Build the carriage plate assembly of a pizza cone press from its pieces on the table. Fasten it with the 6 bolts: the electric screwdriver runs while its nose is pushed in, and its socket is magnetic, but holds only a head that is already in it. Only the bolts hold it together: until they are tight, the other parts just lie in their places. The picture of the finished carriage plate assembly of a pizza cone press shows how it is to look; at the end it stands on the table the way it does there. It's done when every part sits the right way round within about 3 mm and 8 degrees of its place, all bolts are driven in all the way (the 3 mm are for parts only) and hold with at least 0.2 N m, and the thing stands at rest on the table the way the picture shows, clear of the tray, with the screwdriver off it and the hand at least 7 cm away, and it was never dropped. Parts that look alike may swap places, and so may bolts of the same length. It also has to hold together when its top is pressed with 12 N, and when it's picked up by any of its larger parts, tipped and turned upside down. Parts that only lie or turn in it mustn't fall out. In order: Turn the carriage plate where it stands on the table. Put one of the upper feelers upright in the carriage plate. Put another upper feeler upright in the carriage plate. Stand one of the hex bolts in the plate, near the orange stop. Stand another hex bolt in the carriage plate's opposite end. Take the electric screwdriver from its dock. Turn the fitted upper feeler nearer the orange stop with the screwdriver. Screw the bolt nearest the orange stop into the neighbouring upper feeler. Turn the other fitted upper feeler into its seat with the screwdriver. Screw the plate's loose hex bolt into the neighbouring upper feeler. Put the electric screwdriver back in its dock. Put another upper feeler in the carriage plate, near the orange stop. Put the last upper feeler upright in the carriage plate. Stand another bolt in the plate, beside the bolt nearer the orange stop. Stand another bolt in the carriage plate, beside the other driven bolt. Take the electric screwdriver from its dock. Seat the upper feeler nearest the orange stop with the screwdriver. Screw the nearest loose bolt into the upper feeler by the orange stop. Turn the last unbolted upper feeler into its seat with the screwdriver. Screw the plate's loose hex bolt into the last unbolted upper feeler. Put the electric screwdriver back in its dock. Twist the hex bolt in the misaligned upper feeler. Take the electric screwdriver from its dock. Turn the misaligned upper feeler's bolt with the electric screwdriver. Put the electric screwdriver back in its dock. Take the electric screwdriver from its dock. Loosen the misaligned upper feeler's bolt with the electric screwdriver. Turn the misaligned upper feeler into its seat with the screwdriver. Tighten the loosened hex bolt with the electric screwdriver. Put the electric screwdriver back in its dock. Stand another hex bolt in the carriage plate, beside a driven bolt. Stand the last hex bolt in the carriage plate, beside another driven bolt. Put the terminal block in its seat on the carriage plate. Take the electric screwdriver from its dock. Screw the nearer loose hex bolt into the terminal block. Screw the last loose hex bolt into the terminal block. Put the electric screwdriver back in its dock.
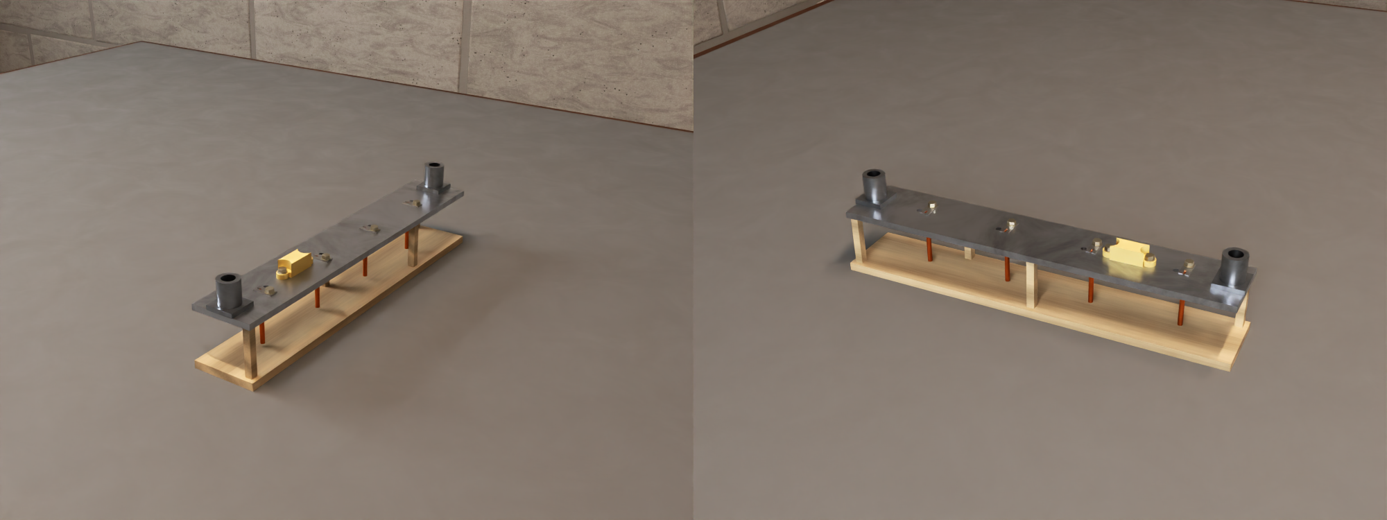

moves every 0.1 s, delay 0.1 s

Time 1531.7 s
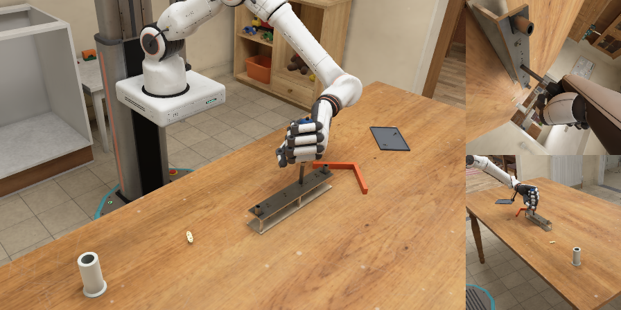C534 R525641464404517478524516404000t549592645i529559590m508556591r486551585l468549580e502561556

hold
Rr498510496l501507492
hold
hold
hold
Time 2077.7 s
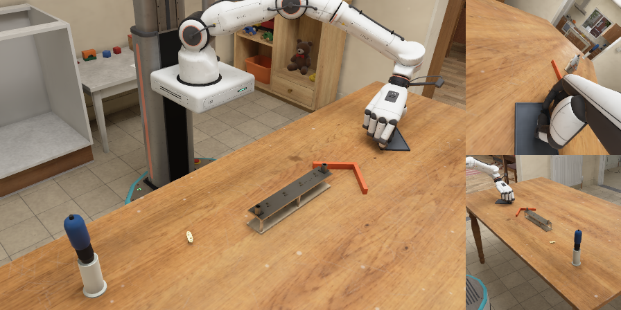C534 R625680537501600502441502420004t524548654i525585656m509562605r486557594l470556584e548580595

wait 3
R499500500501499500500
hold
R498499500500500500500
R499499501
R500499502
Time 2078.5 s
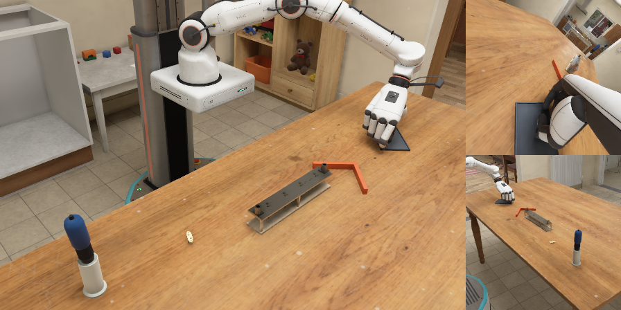C534 R625680537500600502441502419004t524548654i526585656m509562605r486557594l470556584e548580595

R501499502
R501499503
R501499503
R501499503
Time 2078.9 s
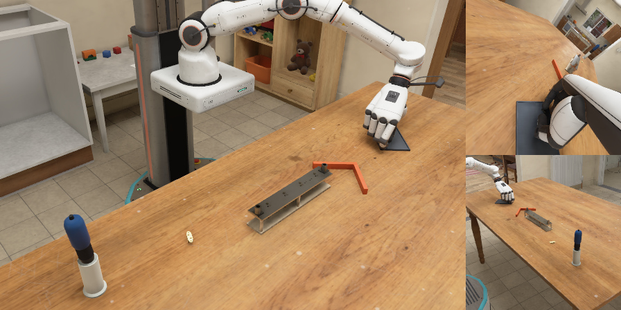C534 R625680538500600502441502419004t524548654i526585656m509562605r486557594l470556584e549580595

R501499503
R501499503
R501500503
R500499503
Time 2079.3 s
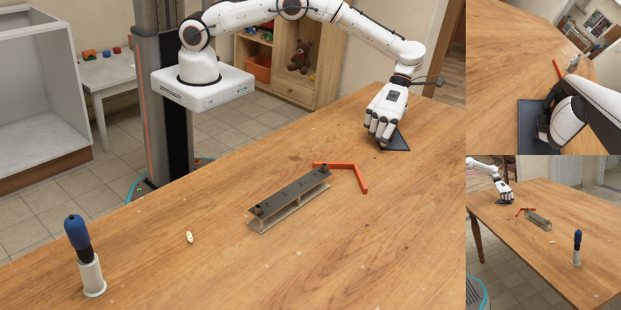C534 R626680539500600502441502419004t524548654i526585656m509562605r486557594l470556584e549581596

R500499503
R501499503
R501499503
R501500502
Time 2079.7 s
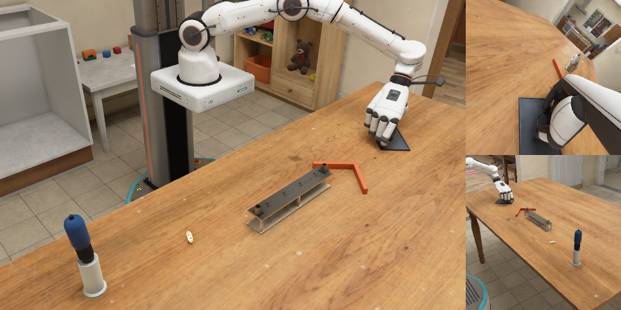C534 R627680540500600502441502419004t524548654i526585656m509562605r486557594l470556584e549582597

R501500502
R500499503
R500499504i499501501
R501500503
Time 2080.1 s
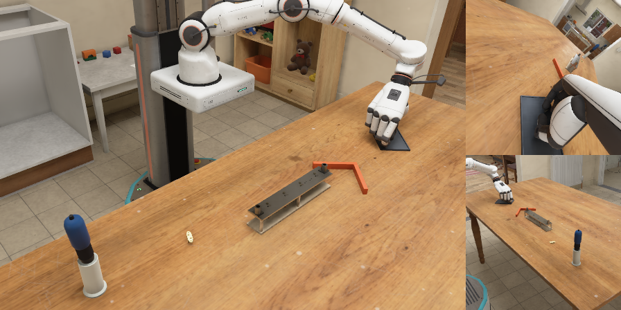C534 R628680541500600502441502419004t524548654i526585656m509562605r486557594l470556584e550582597

R501500503
R501499503
hold
hold
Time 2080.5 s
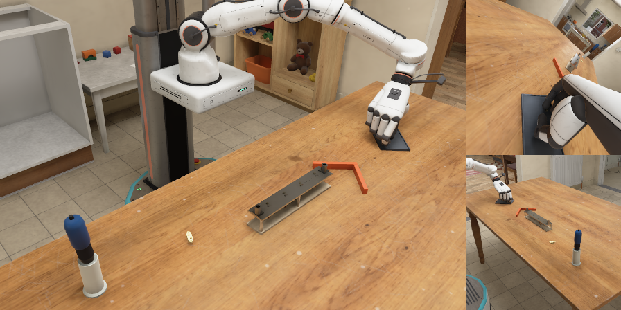C534 R629680543500600502441502419004t524548654i525586657m509562605r486557594l470556584e550583598

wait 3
R499499501
R499497501
R498494501
R497490501
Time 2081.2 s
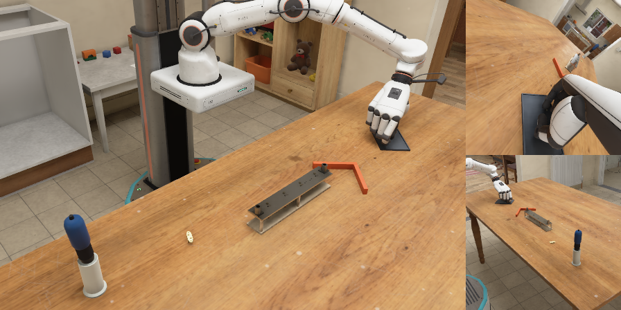C534 R629680543500600502441502419004t524548654i525586657m509562605r486557594l470556584e550583598

R494488502t500501500i500498499
R490489505t501504499i501496498m500500498r500501498l500500499
R490491506t501506498i501494497m500499495r500500496l501500496
R492493506t501509496i502491496r500500496
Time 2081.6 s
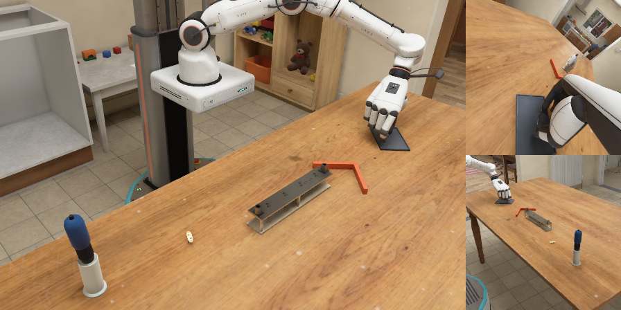C534 R626675545501600502441502419001t525550654i526583656m509562604r486557593l470556584e548578598

R495496503i501493497m500500495r500500496l501501496
R497497501t500504499i500496499m500500495r500500496l501501496
Rt499494504i499506504m500500503r500500503l500500503
Rm500499505r500500503l499500504
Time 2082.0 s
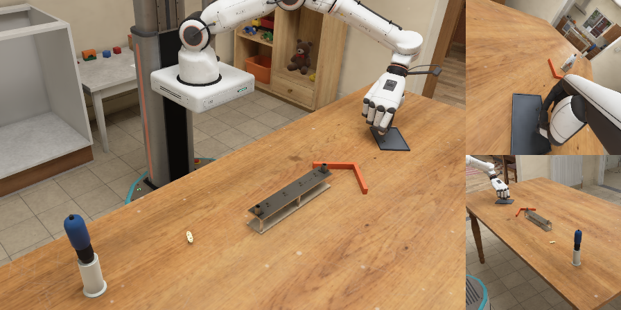C534 R625674546501600502441502419000t525557651i527576653m509561597r486557587l471556579e547574599

Rr500500503
Rm499501503r500500503l500500502
hold
Rm500501502
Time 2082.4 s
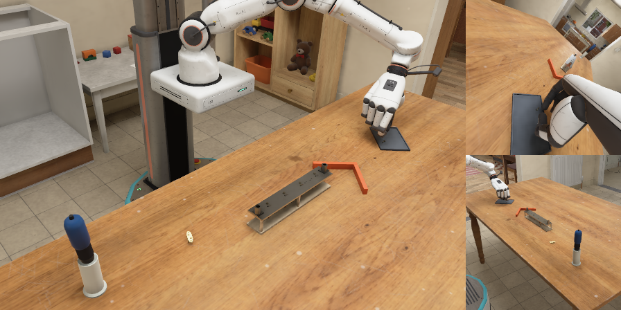C534 R625674546500600502441502419000t524551655i526583657m509561604r486557593l470556584e547574599

hold
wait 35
R499499500500502499500
R499499499500505499500t500499500i499501500
R498500498500508500500
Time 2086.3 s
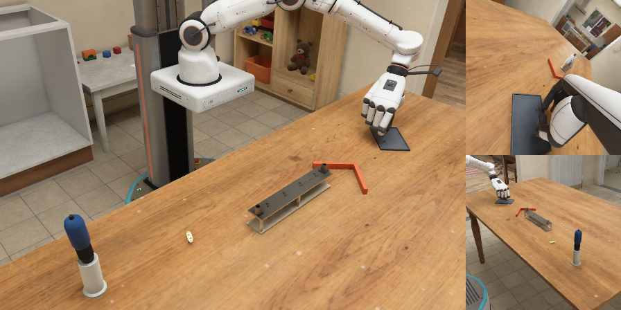C534 R625674546501600502441502419000t524551655i526583657m509562605r486557594l470556584e547574599

R498501497500512500500t500498500
R498501496500515500500
R499502495500516500500i500501500
R499502495500516500500t500499500
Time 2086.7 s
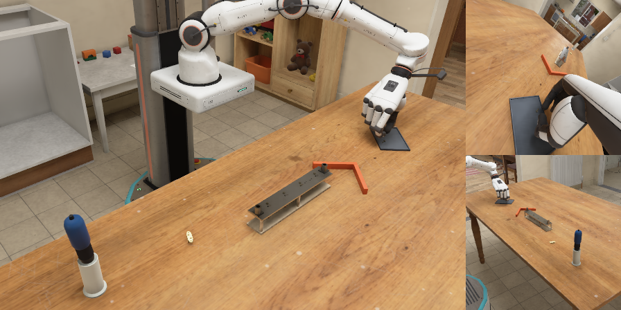C534 R625674545502600502427502432002t524549655i525584657m509562605r486557594l470556584e550582597

R499502496500515500500t500499500i500502500
R499502498500512500500
R498502499500508500500
R498501498500505500500e503542497
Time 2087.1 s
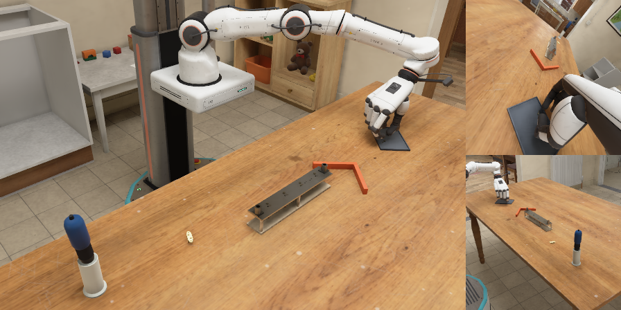C534 R625675543502600501415502448004t524548655i525585657m509562605r486557594l470556584e553598594

R498502499500504500500e502548497
R497506501501503500500
R497505500e500501499
R498504499500500500500
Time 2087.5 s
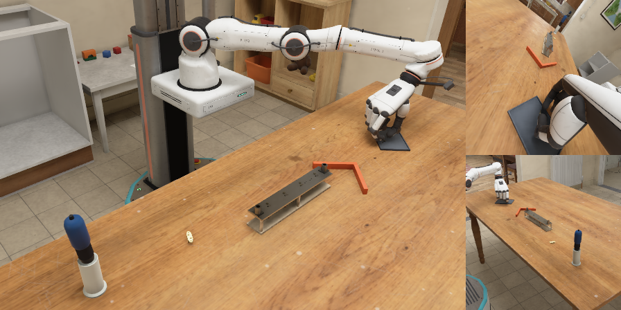C534 R625677543502600501411503455004t524548655i525586657m509562605r486557594l470556584e554614593

R498504500e500497500
R498504501e500493500
R499499501e500488500
R498501501
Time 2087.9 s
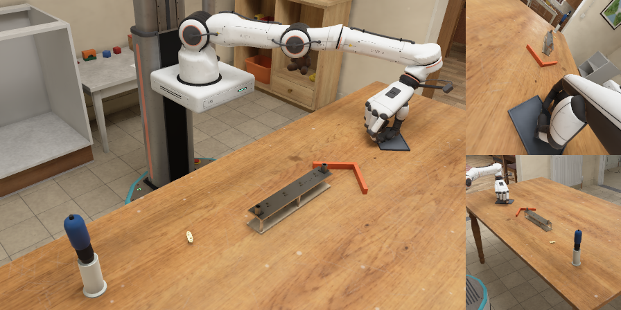C534 R625679543502600501411502455004t524548655i525586657m509562605r486557594l470556584e554611593

hold
hold
hold
hold
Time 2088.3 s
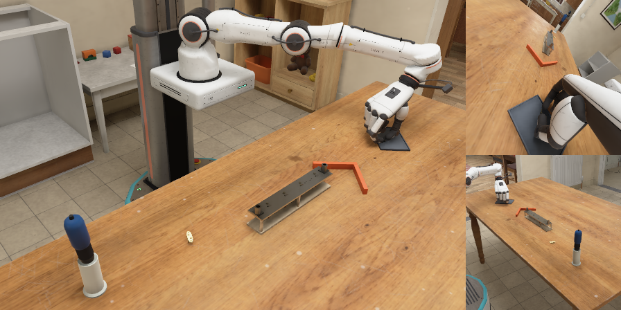C534 R625679543502600501411502455004t524548655i525585656m509562605r486557594l470556584e554609593

hold
hold
Ri499500500
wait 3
Re500495500
R498498500
R498496500
R498493501
R497489502
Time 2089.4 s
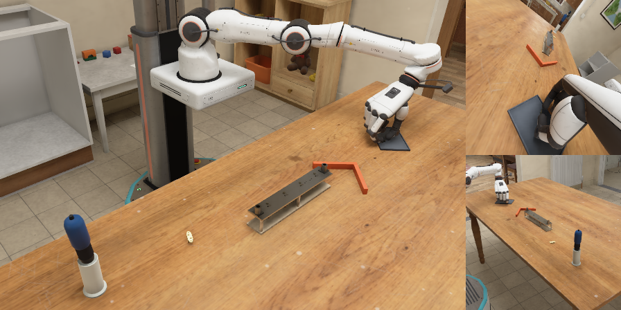C534 R625679543502600501411502455004t524548655i525585657m509562605r486557594l470556584e554608593

R496487505500500501500t500501499i500499499
R495488509t501504498i501497498m500500498r500501498l500500499
R494492510t501507497i501494497m500499495r500500496l501500496
R494493508t501510496i501491496r500500496
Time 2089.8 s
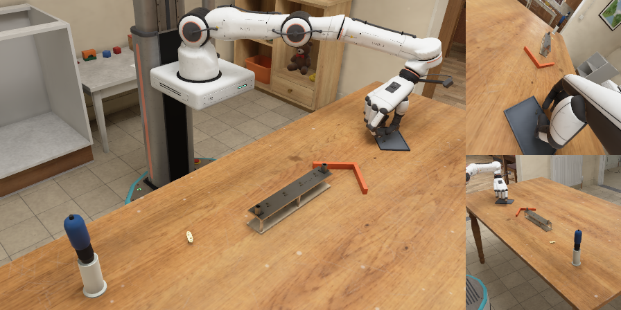C534 R624675545501600501410501455003t524549654i525584656m509562605r486557593l470556584e554600594

R495495505t501509497i501492497m500500495r500500496l501501496
Rm500500495r500500496l501501496
R498498500501500500500t499493504i499506504m500500503r500500503l500499504
Rm500500504r500501505l500498504
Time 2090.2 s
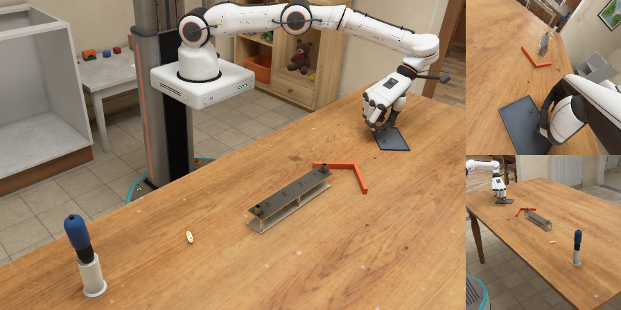C534 R623673548501600501411501455000t526558651i527576652m509561598r486557588l470557579e553592595

Ri499505503
Rm499500503r500500503l500500502
Rm499500503
hold
